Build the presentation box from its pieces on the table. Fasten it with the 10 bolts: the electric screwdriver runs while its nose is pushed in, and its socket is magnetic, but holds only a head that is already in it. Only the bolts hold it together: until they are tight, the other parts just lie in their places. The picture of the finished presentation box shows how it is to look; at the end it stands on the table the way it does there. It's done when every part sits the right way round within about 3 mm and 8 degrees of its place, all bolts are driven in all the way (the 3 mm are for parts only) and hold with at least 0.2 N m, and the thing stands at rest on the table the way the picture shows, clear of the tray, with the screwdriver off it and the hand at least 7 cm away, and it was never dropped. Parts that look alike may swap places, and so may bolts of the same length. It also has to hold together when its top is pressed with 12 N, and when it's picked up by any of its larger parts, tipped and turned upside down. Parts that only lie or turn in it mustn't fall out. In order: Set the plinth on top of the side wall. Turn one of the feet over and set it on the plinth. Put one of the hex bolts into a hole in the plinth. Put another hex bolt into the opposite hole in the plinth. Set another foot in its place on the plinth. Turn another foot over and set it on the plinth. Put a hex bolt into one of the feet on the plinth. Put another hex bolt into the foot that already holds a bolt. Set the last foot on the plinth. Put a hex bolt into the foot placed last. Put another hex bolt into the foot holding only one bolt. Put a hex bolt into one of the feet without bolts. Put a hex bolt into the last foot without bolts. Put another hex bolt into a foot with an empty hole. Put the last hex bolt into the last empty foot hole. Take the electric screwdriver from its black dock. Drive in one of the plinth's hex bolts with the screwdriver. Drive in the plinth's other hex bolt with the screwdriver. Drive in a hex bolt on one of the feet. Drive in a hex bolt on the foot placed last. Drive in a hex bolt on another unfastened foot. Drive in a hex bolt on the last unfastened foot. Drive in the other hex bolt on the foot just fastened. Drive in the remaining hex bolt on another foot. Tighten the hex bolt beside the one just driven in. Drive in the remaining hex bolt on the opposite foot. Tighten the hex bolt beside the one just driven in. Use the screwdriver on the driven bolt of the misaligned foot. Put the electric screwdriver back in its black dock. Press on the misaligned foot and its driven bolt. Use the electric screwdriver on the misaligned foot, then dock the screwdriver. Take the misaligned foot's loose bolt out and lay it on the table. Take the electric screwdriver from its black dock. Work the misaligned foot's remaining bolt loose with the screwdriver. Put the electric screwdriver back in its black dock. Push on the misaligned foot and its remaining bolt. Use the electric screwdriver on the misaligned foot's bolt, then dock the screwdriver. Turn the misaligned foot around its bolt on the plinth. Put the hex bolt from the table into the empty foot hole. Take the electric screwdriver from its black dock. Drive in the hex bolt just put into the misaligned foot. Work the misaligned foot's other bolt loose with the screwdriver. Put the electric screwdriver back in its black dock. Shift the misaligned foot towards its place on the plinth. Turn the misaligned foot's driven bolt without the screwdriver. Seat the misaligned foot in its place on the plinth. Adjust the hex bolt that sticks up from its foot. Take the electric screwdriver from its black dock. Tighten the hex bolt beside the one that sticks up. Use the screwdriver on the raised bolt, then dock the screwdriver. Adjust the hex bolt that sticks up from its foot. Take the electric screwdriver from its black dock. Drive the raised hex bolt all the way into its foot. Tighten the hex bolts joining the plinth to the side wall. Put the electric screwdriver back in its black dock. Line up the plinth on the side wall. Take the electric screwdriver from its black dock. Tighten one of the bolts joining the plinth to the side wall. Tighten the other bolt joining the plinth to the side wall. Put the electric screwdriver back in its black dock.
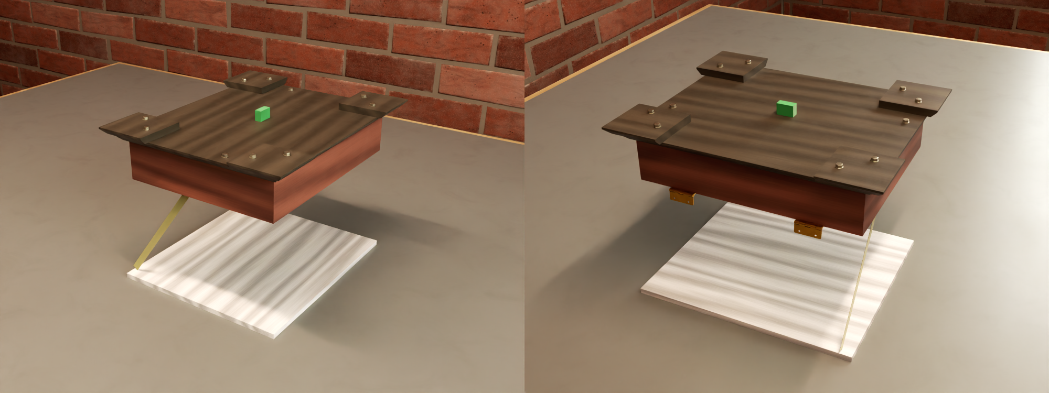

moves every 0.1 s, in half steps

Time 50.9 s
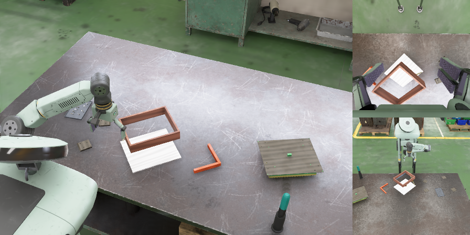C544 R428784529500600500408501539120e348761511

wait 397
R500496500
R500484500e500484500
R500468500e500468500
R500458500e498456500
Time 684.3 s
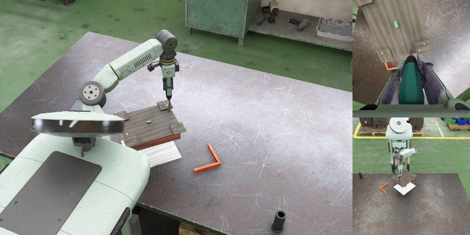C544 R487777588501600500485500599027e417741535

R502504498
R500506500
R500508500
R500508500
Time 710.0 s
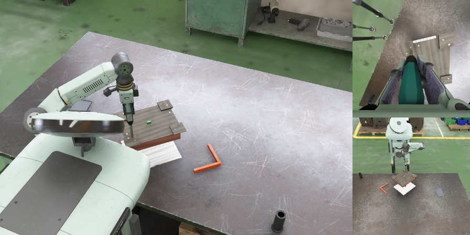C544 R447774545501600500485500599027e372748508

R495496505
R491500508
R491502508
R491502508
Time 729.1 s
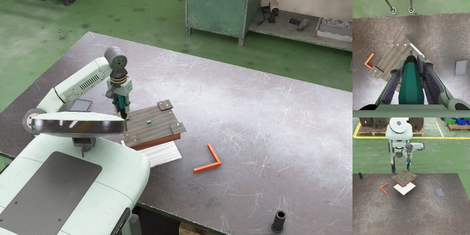C544 R441772553501600500406500534027e372750508

R500496512500390500500e505496505
R496498515500388500500e506498509
R497498517500388502500e506500511
R497498521500388500500e508500511
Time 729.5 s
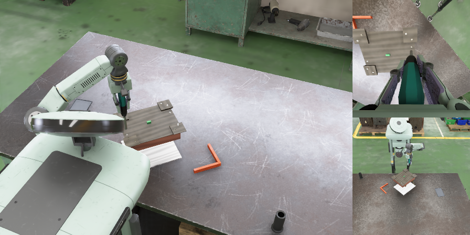C544 R440772556499600500410500457027e373749510

R498498525500386500500e509496507
R497498527500384500500e510498509
R497498527500384500500e510496509
R495498529502388502500e510498510
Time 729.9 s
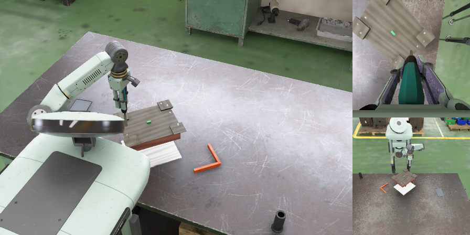C544 R440772562500600499469499405027e375749512

R495498531502386502500e512494510
R496500533500386500500e512492508
R496498533500384500500e512490508
R495498531500388500500e512492508
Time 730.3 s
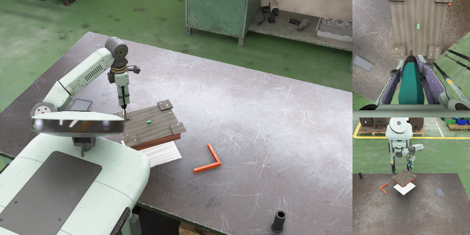C544 R439772568500600498548499412027e377747514

R495498531502386502500e514494508
R495498531502388502500e514496510
R497498531500386502500e514496510
R497498529500386500500e512494510
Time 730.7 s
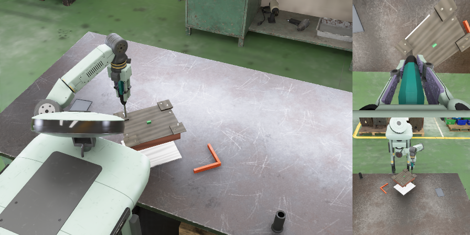C544 R438772575500600498596499473027e380746516

R497498527502386500500e511492506
R496496525502386502500e510498509
R496498523500388502500
R497498521500388500500e509492505
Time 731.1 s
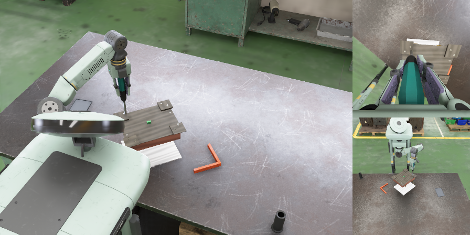C544 R437772580500600498585501552027e383745517

R496498515502386500500e507494503
R498496513502388502500e505500505
R498496511500388502500e507496503
R499496508500388500500e505500505
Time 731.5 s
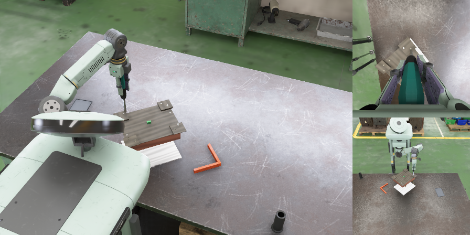C544 R437772583501600499522501598027e384744518

R499498506500392500500e502500502
R499498504500406500500
R500498502500428502500e505488493
R500496500502456502500e500500500
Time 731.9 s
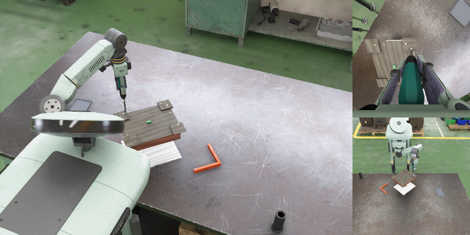C544 R437772584500600499467501594027e385743517

R500498502500480500500
hold
R500500500500500500500
R500498498
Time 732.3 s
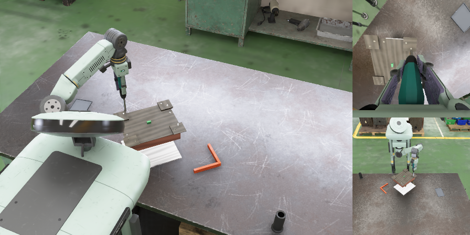C544 R437772584500600500459501591027e384744518

hold
hold
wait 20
R498498498
R493498495
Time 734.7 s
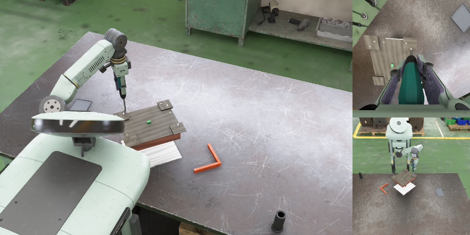C544 R436772584500600500459500591027e384744518

R488500490
R483500485500498498500e480512491
R481500483
R479502485
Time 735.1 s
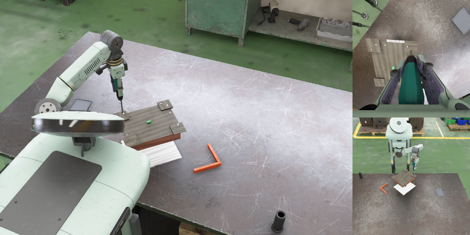C544 R433772581501600500458500591027e381745516

R484508489
R493512493
R498514498
R500512500
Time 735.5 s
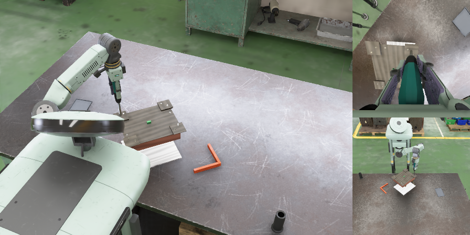C544 R431775580501600500458501591027e378747514

R500510500
R500506500
R500504500
R500502500
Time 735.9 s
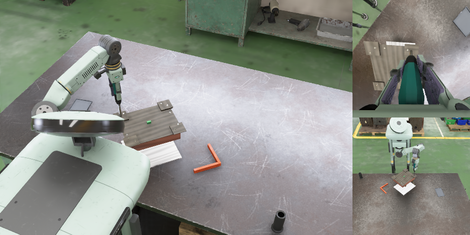C544 R431776580501600500458501591027e378747514

hold
hold
hold
hold
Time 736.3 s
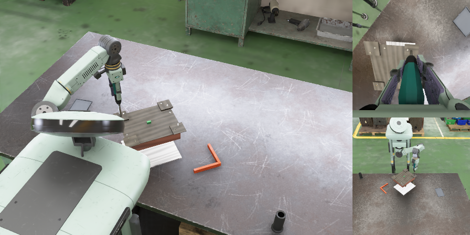C544 R431776580501600500458500591027e378747514

hold
hold
R500498500
R500496500
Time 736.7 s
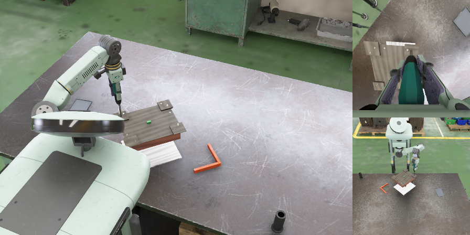C544 R431776580501600500458501591027e378747514

R500490500
R500486500
R500486500
R502488500
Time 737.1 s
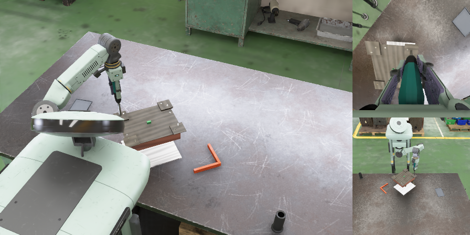C544 R431774580501600500458501591027e378746514

R504490501
R505494505e505504507
R507498507
R508500509
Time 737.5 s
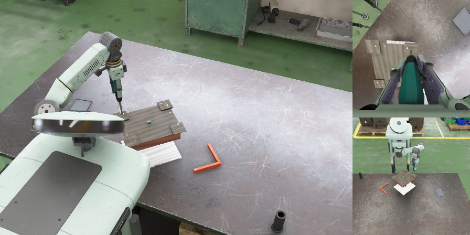C544 R432774581501600500458501591027e379747515

R507498507
R507498507
R507498507
R507500507
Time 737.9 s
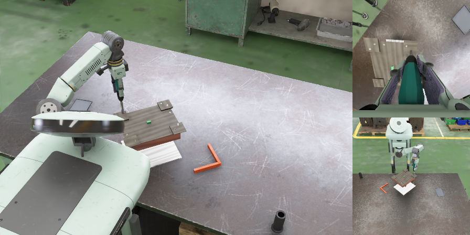C544 R434774582501600500458501591027e381746517

R503502504
R500504502
R500504500
R500504500
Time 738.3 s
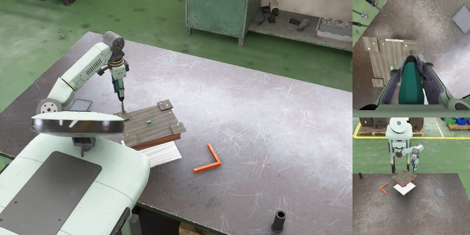C544 R434774583501600500458500591027e381747517

R500508500
hold
R500510500
hold
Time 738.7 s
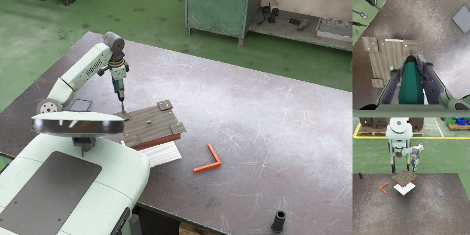C544 R434775583501600500458500591027e381747517

R500510500
R500508500500500500500
hold
hold
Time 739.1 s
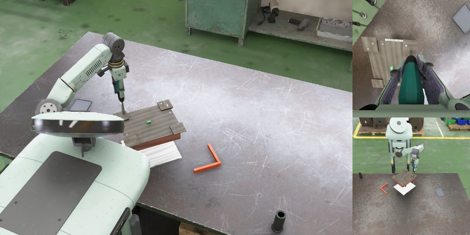C544 R434775583501600501458500591027e381747517

hold
hold
hold
hold
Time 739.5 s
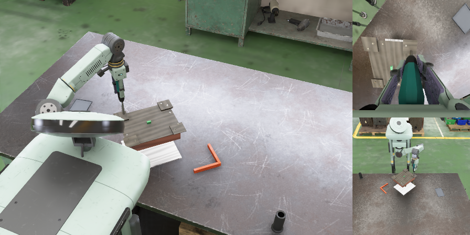C544 R434775583501600501458500591027e381747517

R500506500
R500508500
hold
hold
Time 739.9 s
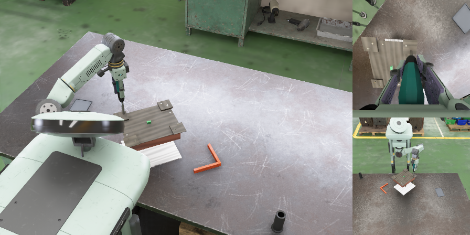C544 R434776583501600501458500591027e381747517

hold
hold
hold
hold
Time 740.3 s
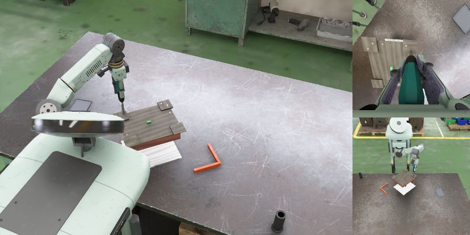C544 R434776583501600501458500591027e381747517

R500508502
hold
hold
hold
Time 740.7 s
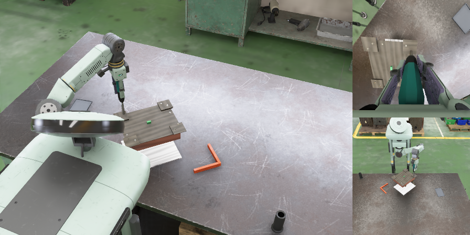C544 R434776583501600500458500591027e381747517

hold
hold
hold
R498508500
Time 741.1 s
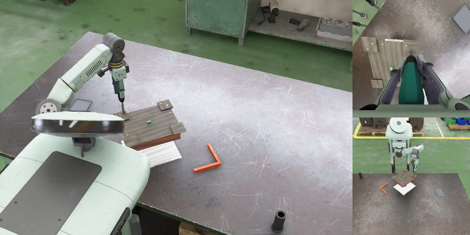C544 R434776583501600500458500591027e381747517

hold
hold
hold
hold
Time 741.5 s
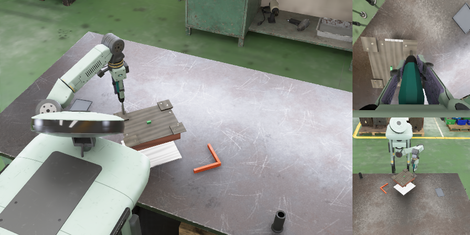C544 R434776583501600501458500591027e380748517

R500502502
R500496500
hold
R500498500
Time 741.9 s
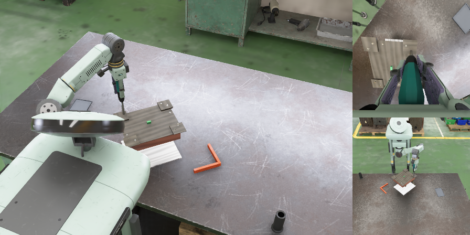C544 R434776583501600500458500591027e381747517

hold
hold
hold
R500506500
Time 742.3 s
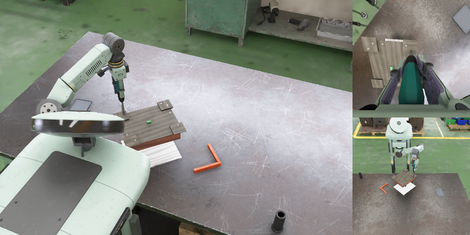C544 R434776583501600500458500591027e381747517

R500514500
R500518500
hold
hold
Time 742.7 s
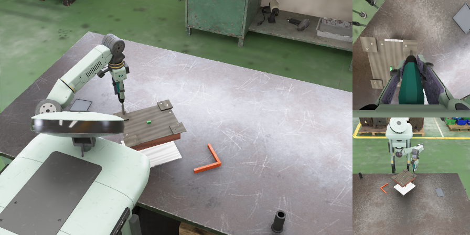C544 R434777583501600501458500591027e380748517

hold
hold
hold
hold
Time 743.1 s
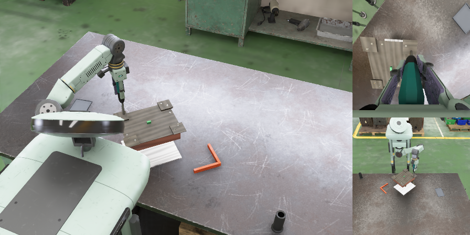C544 R434777583501600501458500591027e380748517

hold
R498510502
hold
R500502502
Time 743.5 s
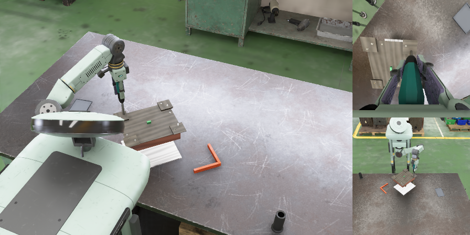C544 R434777583501600500458500591027e380748517

R500492500
R500490500
R500494500
R500496500
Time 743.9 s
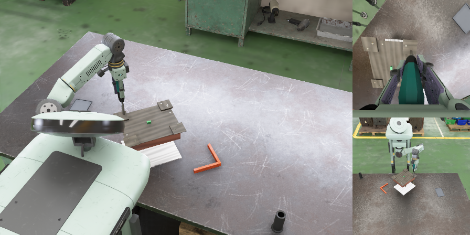C544 R434776583501600500458500591027e381747517

R500498500
R500500500
hold
hold
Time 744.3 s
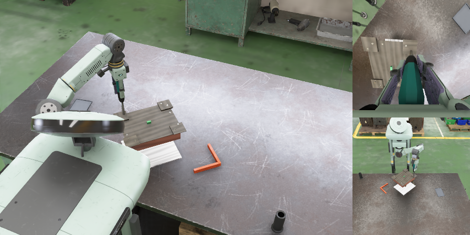C544 R434776583501600500458500591027e381747517

hold
hold
hold
R500496500
R500492500
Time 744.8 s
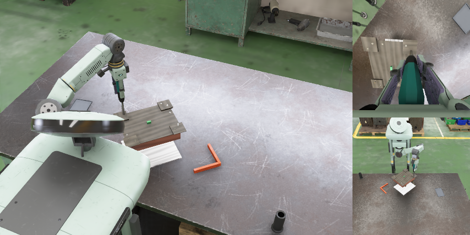C544 R434776583501600500458500591027e381747517

R500490500
R500490498
R500494498
R500496500
